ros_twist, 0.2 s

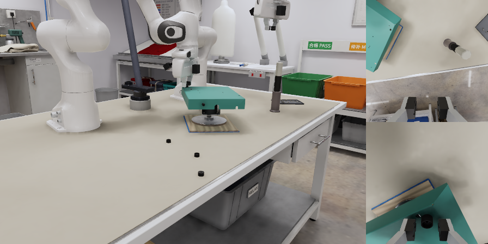R 258 33 146, 0 0 -100, -26 96 0, 29. L 501 280 380, 0 -1 -100, 18 98 -1, 28. Camera 1067 -962 345, -61 74 -28, 77 64 2

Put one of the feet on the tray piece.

right_twist: {linear: {x: 0.000, y: 0.000, z: 0.002}, angular: {x: 0.00, y: 0.00, z: 0.00}}
right_gripper: {position: 0.030}
left_twist: {linear: {x: 0.000, y: 0.000, z: 0.000}, angular: {x: 0.00, y: 0.00, z: 0.00}}
left_gripper: {position: 0.028}
